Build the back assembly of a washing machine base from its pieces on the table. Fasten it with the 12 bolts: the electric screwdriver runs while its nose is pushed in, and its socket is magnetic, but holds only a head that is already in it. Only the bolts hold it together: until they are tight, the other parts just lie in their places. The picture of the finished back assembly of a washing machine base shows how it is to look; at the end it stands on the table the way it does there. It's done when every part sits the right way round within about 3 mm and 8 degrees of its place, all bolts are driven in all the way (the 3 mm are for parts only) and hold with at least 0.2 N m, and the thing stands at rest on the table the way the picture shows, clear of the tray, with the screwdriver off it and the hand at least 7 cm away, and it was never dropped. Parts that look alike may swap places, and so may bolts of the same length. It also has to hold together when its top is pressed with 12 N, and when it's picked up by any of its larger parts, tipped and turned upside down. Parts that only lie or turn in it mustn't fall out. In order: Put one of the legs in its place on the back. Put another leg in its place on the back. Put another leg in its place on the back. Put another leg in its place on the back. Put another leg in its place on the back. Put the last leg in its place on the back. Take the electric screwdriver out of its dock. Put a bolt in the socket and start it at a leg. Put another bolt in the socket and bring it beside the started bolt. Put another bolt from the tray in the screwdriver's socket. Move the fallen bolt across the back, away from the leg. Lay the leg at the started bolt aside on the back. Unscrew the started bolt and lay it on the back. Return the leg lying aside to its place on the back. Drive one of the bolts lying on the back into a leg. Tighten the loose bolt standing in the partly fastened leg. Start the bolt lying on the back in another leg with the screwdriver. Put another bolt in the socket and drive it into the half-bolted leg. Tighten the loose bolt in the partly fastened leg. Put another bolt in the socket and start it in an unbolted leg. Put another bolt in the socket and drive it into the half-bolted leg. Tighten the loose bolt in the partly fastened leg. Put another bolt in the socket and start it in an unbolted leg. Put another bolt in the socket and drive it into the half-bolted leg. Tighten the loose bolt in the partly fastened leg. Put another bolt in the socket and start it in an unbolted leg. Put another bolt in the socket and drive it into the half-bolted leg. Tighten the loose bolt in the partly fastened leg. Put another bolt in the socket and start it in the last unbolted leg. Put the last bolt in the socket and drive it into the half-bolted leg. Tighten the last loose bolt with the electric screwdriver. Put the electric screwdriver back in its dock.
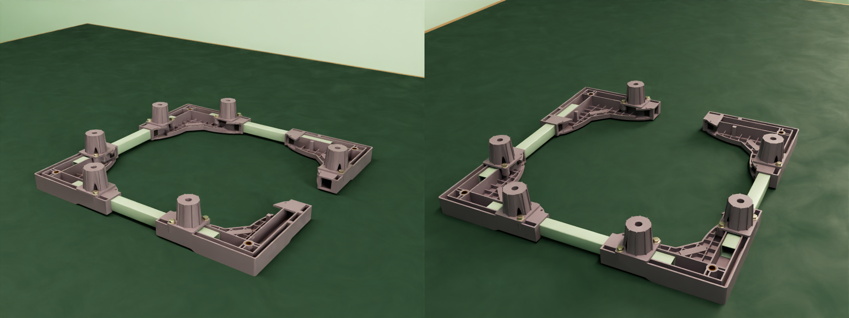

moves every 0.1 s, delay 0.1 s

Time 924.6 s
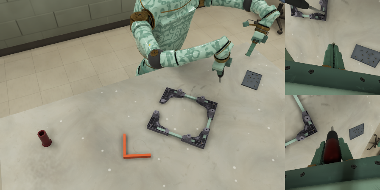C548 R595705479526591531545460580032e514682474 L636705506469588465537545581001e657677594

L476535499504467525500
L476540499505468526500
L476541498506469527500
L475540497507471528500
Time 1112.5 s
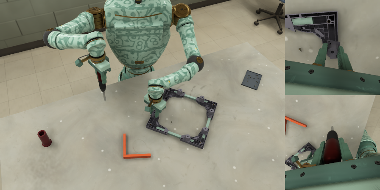C548 R449701457500600499434501575031e391668495 L513761452501600500425500566025e567712499

L500500500500500500490
L500499501499500501490
hold
L500500501500500500500
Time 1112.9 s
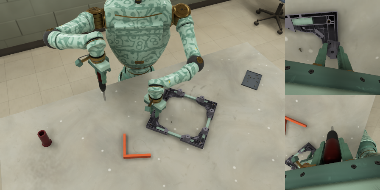C548 R449701457500600499434501575031e391668495 L513761452500600500425500566025e567712499

hold
hold
hold
hold
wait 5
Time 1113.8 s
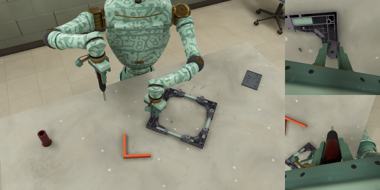C548 R449701457500600499434501575031e391668495 L513761452500600500425500566025e567712499

hold
L500499500
hold
L500497499
L501495499
L502493500
L504492503
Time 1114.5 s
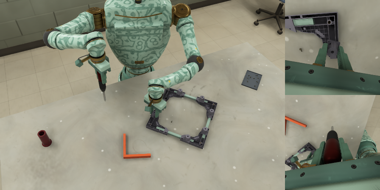C548 R449701457500600499434501575031e391668495 L513761452500600500425500566025e567712499

L511493507
L518495511
L523497514
L526499515
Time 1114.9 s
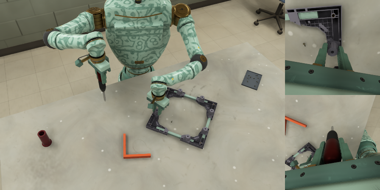C548 R448701457500600499434501575031e391668495 L517758454500600499425501566025e573711500

L527499515
L527499516
L527499516
L527500515
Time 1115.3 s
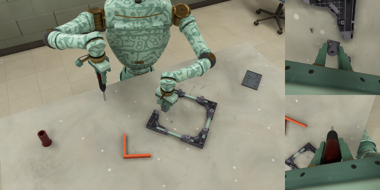C548 R449701457500600499434501575031e391668495 L529758461500600499425501566025e585711505

L522503512
L515508509
L508512505
L502514502
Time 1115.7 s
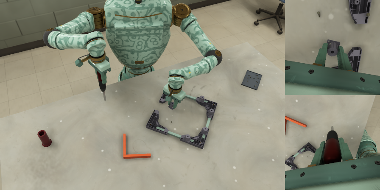C548 R449701457500600499434501575031e391668495 L538759466500600500425500566025e594712511

L500511501
L499506501
L499503501
hold
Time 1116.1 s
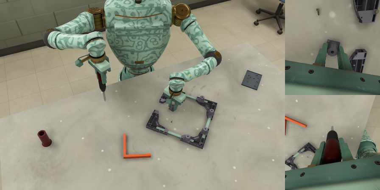C548 R449701457500600499434501575031e391668495 L539764466500600500425500566025e594715513

hold
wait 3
L500501501
L500503501
L500503500
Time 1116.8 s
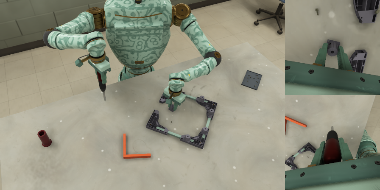C548 R449701457500600499434501575031e391668495 L539765466500600500425500566025e593715513

L500503500
L500504501
L500504501
L500499501
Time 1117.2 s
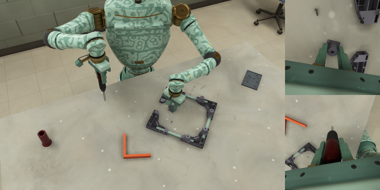C548 R449701457500600499434501575031e391668495 L539766466500600500425500566025e593716513

hold
hold
hold
hold
hold
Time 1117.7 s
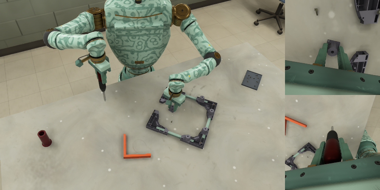C548 R449701457500600499434501575031e391668495 L539766466500600500425500566025e593716513

hold
hold
hold
hold
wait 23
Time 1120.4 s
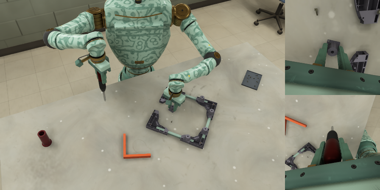C548 R449701457500600499434501575031e391668495 L539766466500600500425500566025e593716513

hold
hold
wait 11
L500500500500500500519
hold
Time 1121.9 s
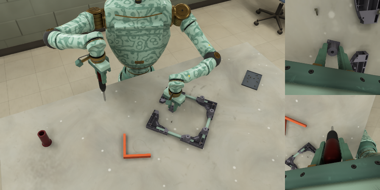C548 R449701457500600499434501575031e391668495 L539766466500600500425500566025e593716513

L500499501
hold
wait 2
L501498500
L501494500
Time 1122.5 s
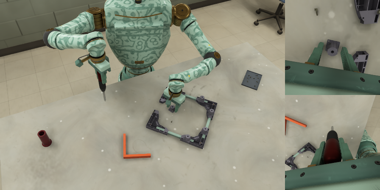C548 R449701457500600499434501575031e391668495 L539766466500600500425500566044e593716513

L500487501
L500480501
L498476500500501500503
L493475498500503500500
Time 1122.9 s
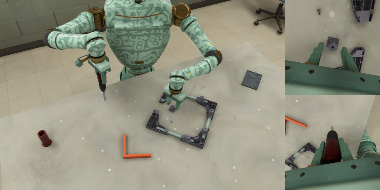C548 R449701457500600499434501575031e391668495 L539760466500600500425500566044e594713512

L485479497500507500490
L475486494500512500500
L466493492500516500491
L460499490500519500500
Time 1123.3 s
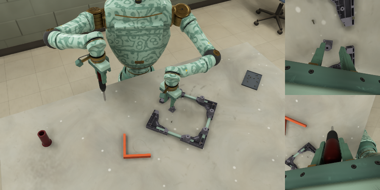C548 R449701457500600499434501575031e391668495 L531752464500600500435500576028e590708507

L461504489500519500495
L467507490500516500500
L477510494499511500500
L487512497499506500500
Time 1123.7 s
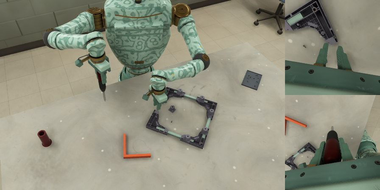C548 R448701457500600499434501575031e391668495 L515755459501600500456500590022e574710500

L495511498
L498508499499501501500
L500505501
hold
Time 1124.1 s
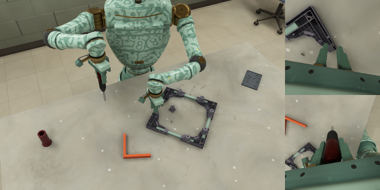C548 R449701457500600499434501575031e391668495 L513759458500600500460500592022e570713500

hold
hold
hold
hold
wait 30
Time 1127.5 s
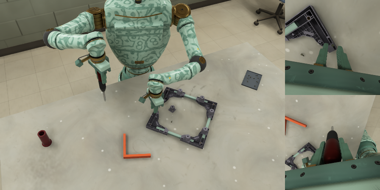C548 R449701457500600499434501575031e391668495 L513759458500600499460500592022e570714501

hold
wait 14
L500500500500501500496
L500502501500506500500
L500505501500510500497
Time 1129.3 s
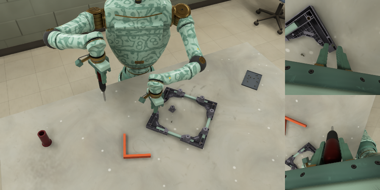C548 R449701457500600499434501575031e391668495 L513760458500600500460500592018e570714501

L500507500500511500500
L500507500500510500500
L500504501
L500502501500502500497
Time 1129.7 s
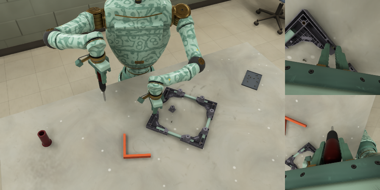C548 R449701457500600499434501575031e391668495 L513762458500600500475500597015e570716502

L500501500500500500497
L500500500500500500497
hold
L500499501500500500497
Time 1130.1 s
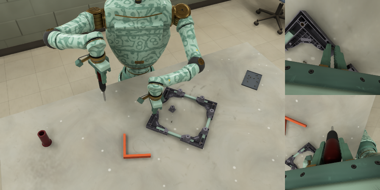C548 R449701457500600499434501575031e391668495 L513763458500600500476500597009e569717502

hold
hold
hold
hold
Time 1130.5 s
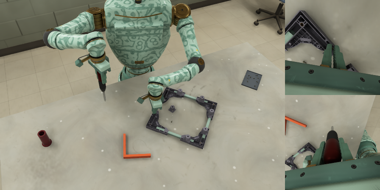C548 R449701457500600499434501575031e391668495 L513763458500600500476500597006e569717502

hold
hold
hold
hold
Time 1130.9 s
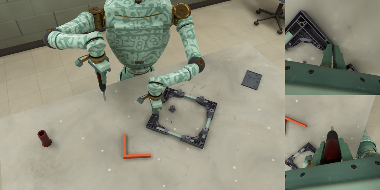C548 R449701457500600499434501575031e391668495 L513763458500600500476500597006e569716502

hold
L500499501500494500500
L500499501500477500500
L500499501500461500500e501498499
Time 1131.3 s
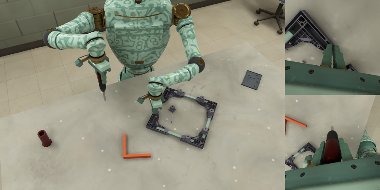C548 R449701457500600499434501575031e391668495 L513763458500600500473500596006e569716502

L500499501500455500500
L500499500500455500500
L500499500500454499500
L500499501500454499500
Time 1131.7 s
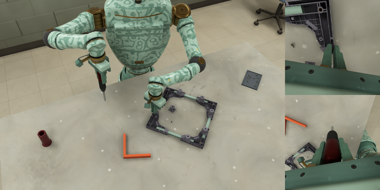C548 R449701457500600499434501575031e391668495 L512763458500600500421500561006e570715501

L500499501500454500500
L500499501500455500500
L500499501500455500500
L500499500500454500500
